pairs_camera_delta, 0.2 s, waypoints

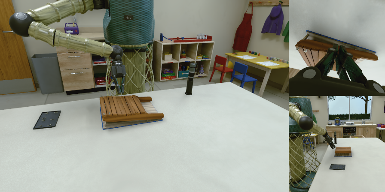R -140 -30 1028, 13 99 -4, 95 -11 28, 6. Base. Camera 517, 2 -89 -45

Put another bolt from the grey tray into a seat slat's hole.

position x=+1 y=+3 z=-3 rotation rx=-0.1 ry=+0.0 rz=+0.0 grip=-6 | base forward=+0 left=+0 turn_left=+0.0
